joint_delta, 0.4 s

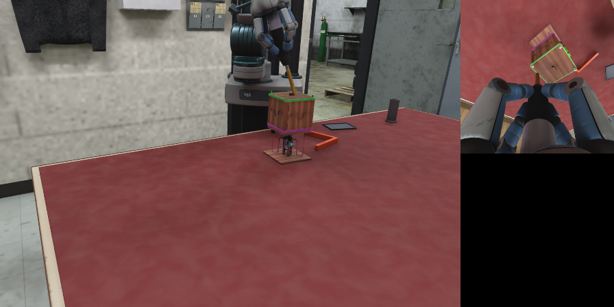R joints 5 7 -6 109 -65 68 -76, 492 86 1101, 2 34 -94, -58 77 27, 25, tips 0 -20 156, 22 0 157, 0 24 157, -22 0 157. Torso joints 592. Base. Camera 1516 47 1169, -93 -9 -36, -10 99 2

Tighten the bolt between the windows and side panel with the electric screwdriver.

R345453460485722597509485t500525485i462500474m500460473r537500475 B500500500
